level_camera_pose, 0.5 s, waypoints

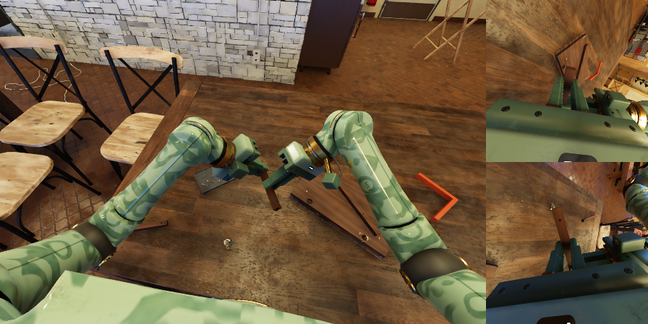R 69 433 260, -68 71 -19, -68 -71 -19, 14. L 45 433 306, 68 71 18, 69 -70 18, 14. Base. Camera 1396, 0 79 61, 100 0 0
R517608315432571481432429481014 L511608326568571518569430518014 B500500500

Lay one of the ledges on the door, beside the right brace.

R517608315432571481432429481000 L511608327568571518569430518040
